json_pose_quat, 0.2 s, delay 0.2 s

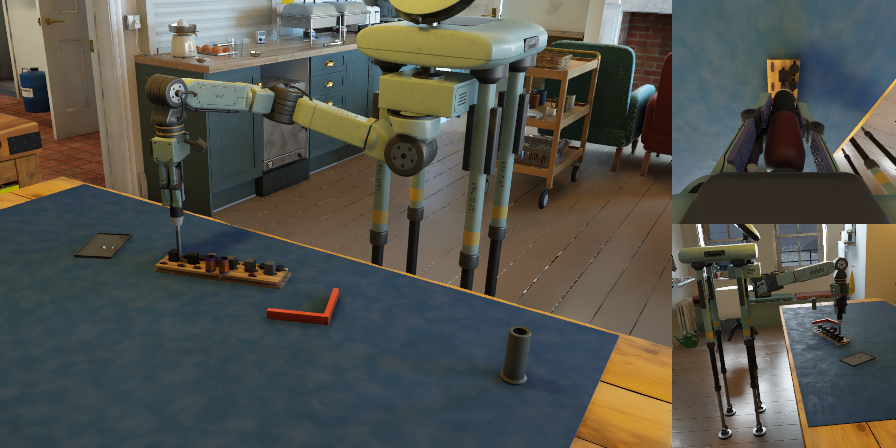R 646 -401 185, -1 1 -100, -95 -32 1, 30. Base. Camera 1696 678 707, -79 -48 -37, -53 85 2
{"arm": {"position": [0.646, -0.401, 0.185], "rotation": [0.002, 0.814, -0.581, -0.008], "gripper": 0.030}, "base": [0.000, 0.000, 0.000]}

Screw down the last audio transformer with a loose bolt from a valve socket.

{"arm": {"position": [0.646, -0.400, 0.182], "rotation": [0.002, 0.814, -0.581, -0.007], "gripper": 0.001}}
